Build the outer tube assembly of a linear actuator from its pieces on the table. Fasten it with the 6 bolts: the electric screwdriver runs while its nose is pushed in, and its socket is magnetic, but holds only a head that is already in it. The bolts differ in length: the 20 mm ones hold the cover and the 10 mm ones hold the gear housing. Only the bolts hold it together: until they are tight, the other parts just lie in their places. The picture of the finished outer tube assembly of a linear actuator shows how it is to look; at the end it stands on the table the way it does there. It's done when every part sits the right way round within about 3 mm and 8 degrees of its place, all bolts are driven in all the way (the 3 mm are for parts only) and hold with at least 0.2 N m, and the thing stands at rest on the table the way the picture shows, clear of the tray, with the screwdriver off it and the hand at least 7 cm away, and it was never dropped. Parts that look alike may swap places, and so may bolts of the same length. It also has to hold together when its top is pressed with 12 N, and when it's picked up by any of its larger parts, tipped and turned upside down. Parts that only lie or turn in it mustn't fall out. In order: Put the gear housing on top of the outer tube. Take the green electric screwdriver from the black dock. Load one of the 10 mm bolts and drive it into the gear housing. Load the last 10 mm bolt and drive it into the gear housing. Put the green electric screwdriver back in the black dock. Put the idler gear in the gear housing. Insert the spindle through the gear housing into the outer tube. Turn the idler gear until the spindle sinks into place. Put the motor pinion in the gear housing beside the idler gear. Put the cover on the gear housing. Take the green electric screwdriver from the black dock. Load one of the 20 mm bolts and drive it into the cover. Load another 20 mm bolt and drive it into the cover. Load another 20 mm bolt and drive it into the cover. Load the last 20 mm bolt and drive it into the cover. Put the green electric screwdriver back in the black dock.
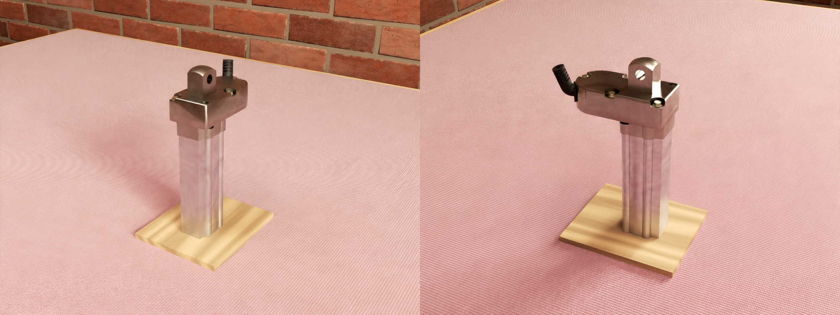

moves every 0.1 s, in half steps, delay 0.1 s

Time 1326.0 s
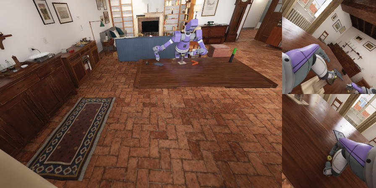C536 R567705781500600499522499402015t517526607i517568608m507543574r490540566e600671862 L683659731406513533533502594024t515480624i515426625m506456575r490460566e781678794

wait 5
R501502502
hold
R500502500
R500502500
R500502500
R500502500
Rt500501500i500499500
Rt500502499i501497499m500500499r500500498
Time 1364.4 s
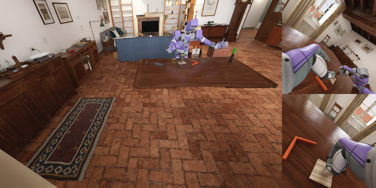C536 R678671739500600499511499401000t517537607i519556607m507543574r490540566e619662796 L775639733407513533533501594024t515480624i515426625m506456575r490460566e817658809

R496500500
R496500500
hold
R497500499
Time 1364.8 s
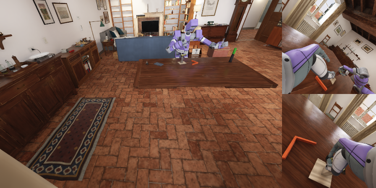C536 R677671739500600499511499401000t517537607i519556607m507543574r490540566e619662796 L775639733407513533533501594024t515480624i515426625m506456575r490460566e817658809

Ri500500501
hold
hold
hold
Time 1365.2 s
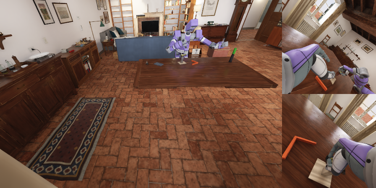C536 R677671739500600499511499401000t517537607i519556608m507543574r490540566e619662796 L775639733407513533533501594024t515480624i515426625m506456575r490460566e817658809

R498500501
hold
hold
hold
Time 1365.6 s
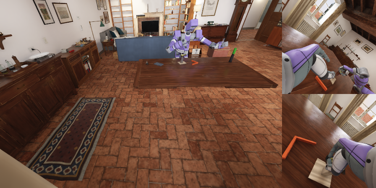C536 R677671739500600499511499401000t517537607i519556608m507543574r490540566e619662796 L775639733407513533533501594024t515480624i515426625m506456575r490460566e817658809

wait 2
R500490500
R504474500t500499499i499501500e502482486
R506450499t500494499i498507499e497460475
R504430500t500489501i498513499e489436470
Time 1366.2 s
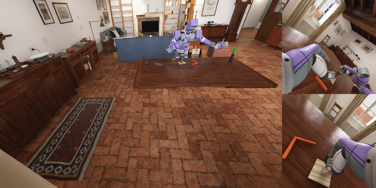C536 R677668739500600499511499401000t517537607i519556608m507543574r490540566e619661795 L775639733407513533533501594024t515480624i515426625m506456575r490460566e817658809

R500432500i499510500e485430474
R498444501t500494501e486438480
R501468502t500498499
R500486500
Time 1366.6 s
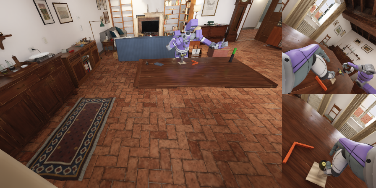C536 R677655739500600499511499401014t517527607i517568608m507543574r490540566e616647790 L775639733407513533533501594024t515480624i515426625m506456575r490460566e817658809

hold
hold
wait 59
Rt500505500i500495500
hold
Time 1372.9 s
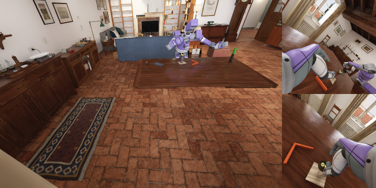C536 R677653739500600499511499401014t517526606i517568608m507543574r490540566e616646789 L775639733407513533533501594024t515480624i515426625m506456575r490460566e817658809

Ri501495500
Ri501495500
Ri501495500
Rt500501500i500495500
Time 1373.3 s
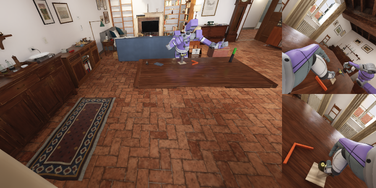C536 R677653739500600499511499401006t517531606i518562608m507543574r490540566e616646789 L775639733407513533533501594024t515480624i515426625m506456575r490460566e817658809

Rt500503500i500496500
Rt500504500
Rt500504500
Rt500503500
